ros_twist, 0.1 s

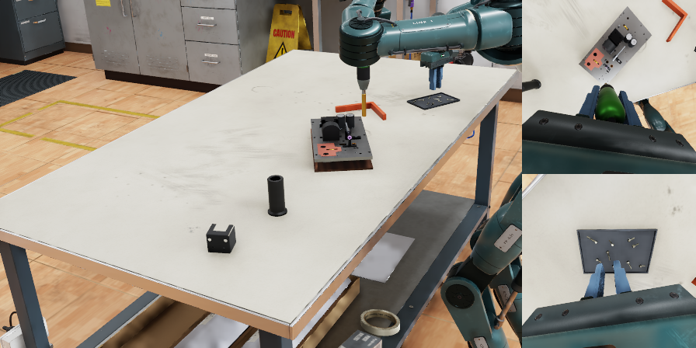R 432 -463 53, 0 -1 -100, 33 95 0, 17. L 433 117 308, 21 -13 -97, -50 -87 1, 34. Base. Camera -280 1661 776, 51 -75 -42, -84 -53 -7

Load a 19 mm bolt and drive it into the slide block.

right_twist: {linear: {x: -0.005, y: 0.002, z: -0.093}, angular: {x: 0.00, y: 0.00, z: 0.00}}
right_gripper: {position: 0.008}
left_twist: {linear: {x: 0.000, y: 0.000, z: 0.000}, angular: {x: 0.00, y: 0.00, z: 0.00}}
left_gripper: {position: 0.000}
cmd_vel: {linear: {x: 0.000, y: 0.000}, angular: {z: 0.00}}
